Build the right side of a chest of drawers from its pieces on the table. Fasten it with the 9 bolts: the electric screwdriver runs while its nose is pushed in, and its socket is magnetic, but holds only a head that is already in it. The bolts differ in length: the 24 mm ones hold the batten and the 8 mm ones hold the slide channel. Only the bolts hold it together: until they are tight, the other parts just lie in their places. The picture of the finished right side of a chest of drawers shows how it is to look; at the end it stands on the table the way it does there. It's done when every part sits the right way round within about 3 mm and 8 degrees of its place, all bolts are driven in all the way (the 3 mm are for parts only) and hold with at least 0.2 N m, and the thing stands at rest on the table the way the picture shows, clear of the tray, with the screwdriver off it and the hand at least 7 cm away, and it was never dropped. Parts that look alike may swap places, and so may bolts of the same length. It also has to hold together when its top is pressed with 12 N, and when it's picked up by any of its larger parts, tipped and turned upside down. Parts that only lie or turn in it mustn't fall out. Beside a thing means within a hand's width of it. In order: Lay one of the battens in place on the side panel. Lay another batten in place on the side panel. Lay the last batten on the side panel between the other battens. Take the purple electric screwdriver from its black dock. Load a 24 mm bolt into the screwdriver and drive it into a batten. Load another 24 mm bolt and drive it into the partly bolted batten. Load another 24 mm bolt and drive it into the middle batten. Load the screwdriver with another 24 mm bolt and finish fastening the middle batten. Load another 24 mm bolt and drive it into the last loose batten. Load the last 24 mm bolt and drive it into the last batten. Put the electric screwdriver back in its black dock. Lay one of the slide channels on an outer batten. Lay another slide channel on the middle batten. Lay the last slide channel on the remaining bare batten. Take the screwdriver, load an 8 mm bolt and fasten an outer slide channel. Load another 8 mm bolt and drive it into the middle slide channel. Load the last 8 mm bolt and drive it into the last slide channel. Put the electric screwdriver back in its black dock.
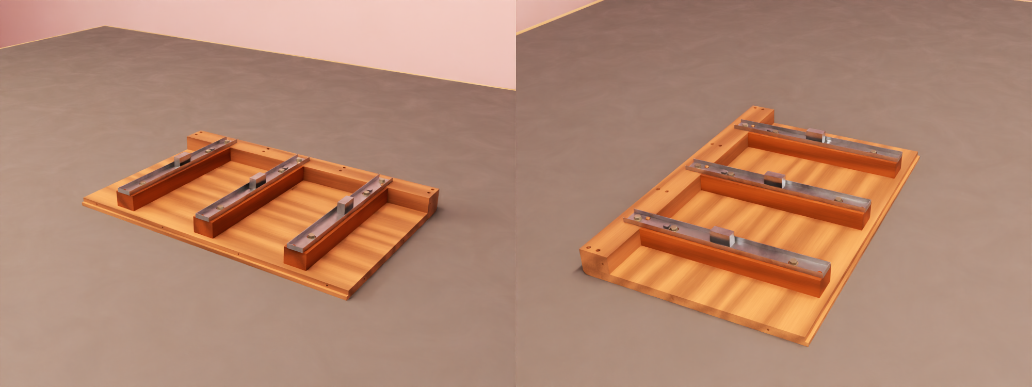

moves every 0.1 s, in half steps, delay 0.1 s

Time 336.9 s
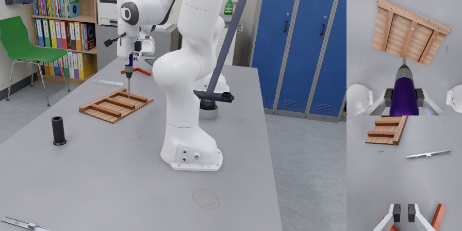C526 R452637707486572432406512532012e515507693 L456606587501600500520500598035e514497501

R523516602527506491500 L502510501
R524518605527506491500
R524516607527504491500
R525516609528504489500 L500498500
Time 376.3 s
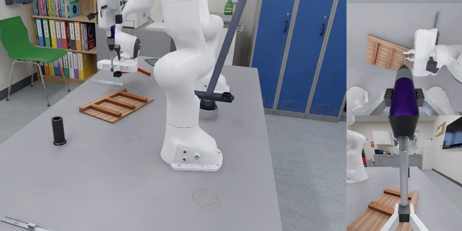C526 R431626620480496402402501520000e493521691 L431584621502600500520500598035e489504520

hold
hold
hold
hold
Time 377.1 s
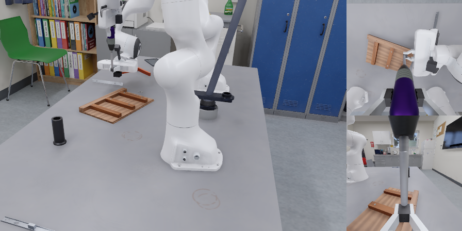C526 R431626620480496402402501520000e493521691 L431584621501600500520500598035e489504520

hold
hold
hold
R500500500499498502516
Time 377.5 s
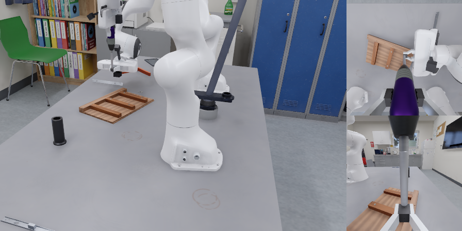C526 R431626620480496402402501520000e493521691 L431584621501600500520500598034e490504520

hold
R501500498500500500500
hold
R500500500
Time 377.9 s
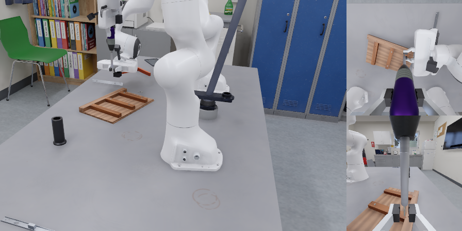C526 R431626620480495402402500520016e493522691 L431585621502600499520500598035e489504520

hold
R499500502
R502500509
R505500518
R506504529502500501500
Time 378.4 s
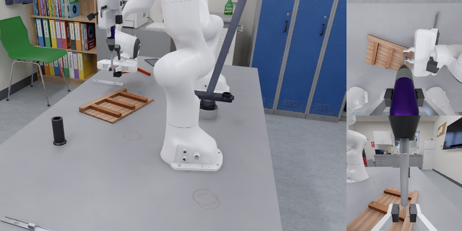C526 R431626622480495402402500520016e493521692 L431584621501600500520500598035e489504520

R509506534507500504495 L499498498
R514512539514500510500 L498500491
R519514537522500517500 L495504480
R522518531531498521500 L491512466
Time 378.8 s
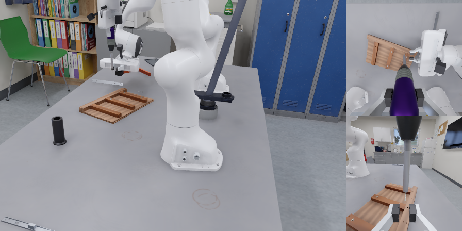C526 R434628629480502402402494520011e497519692 L431585620501600500520500598035e490504519

R523516521540496526500 L485518452
R528520512548492530500 L482524441
R529520506551488531500 L480524432
R527520506554486530503 L480528426
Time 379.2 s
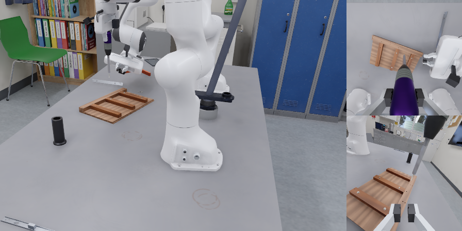C526 R438631633481523405405473513011e502512687 L428589611501600500520500598035e492502516

R527520508554482530500 L478528423
R527520508554478530496 L478528423
R527520508552476527500 L478528423
R527520506553472526500 L480526430
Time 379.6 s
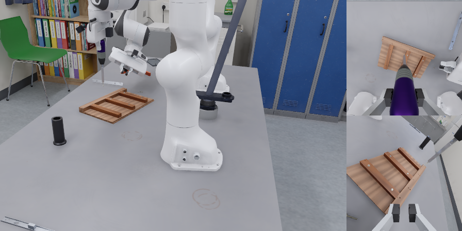C526 R444635635483553417414452486014e511506677 L424595595501600500520500598035e496500511

R527520506552470521500 L485526442
R527520506553468519500 L488530453
R527520508551466519500 L491532466499500502500
R528520510548464516500 L495532480
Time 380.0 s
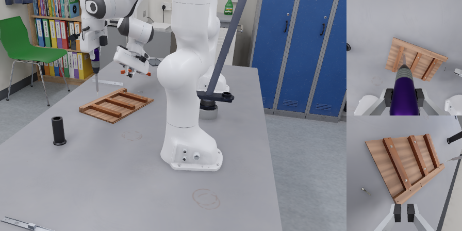C526 R451640637489581442432451445010e518502668 L420602582501600500520500598035e497499508

R528520512547464511500 L499526489
R526518510546464507500 L499518496
R523516507542466506500 L498510499
R521514506536468504500
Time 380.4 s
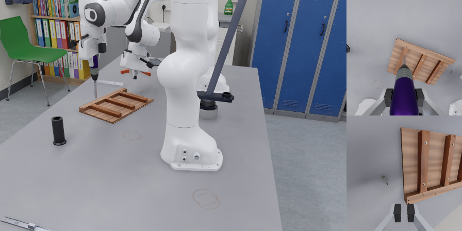C526 R456643640494594466451467419010e519502665 L419607579501600500520500598035e496499508

R519514505530470502500
R517514505527474499500
R515516504523478498500
R512520503519482499500
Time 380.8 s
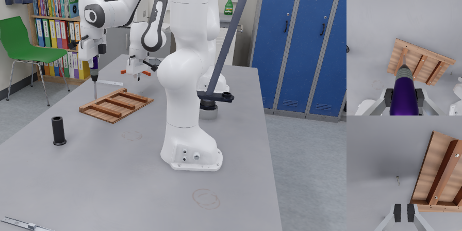C526 R460646641498599488470488405010e519502663 L419608580501600500520500598035e496500509

R508524502513484499500
R506526502508490500500
R504524501504494499500
R504520501
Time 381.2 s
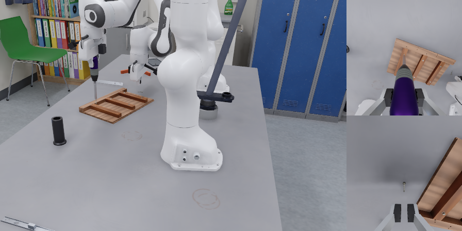C526 R461651642500600499481499402010e515504661 L419608580501600500520500598035e496500509

R500516500
hold
hold
hold
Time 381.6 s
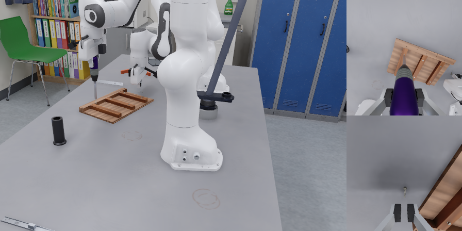C526 R462654642500600500482500402010e511506659 L419608580501600500520500598035e496500509

hold
hold
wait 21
L502502499
L502506499
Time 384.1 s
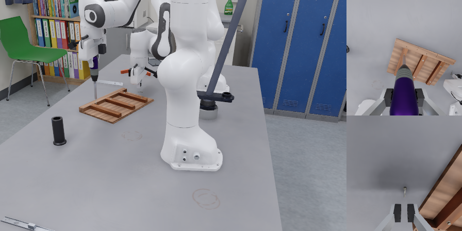C526 R462654642500600500482500402010e511506659 L419608580501600500520500598035e496500509

L502508499
L500508500
L498506499
L498506499
